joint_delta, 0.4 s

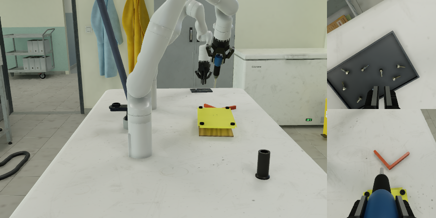R joints 5 23 -39 92 -17 48 50, 417 77 1077, 0 57 -82, 99 -14 -10, 37. L joints -33 49 30 81 -28 57 8, 422 753 833, 0 0 -100, 88 -47 0, 7. Camera 166 -1569 1303, -1 96 -28, 100 1 -1

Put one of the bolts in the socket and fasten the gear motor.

R497499498500497500502463 L505521504516478471458502
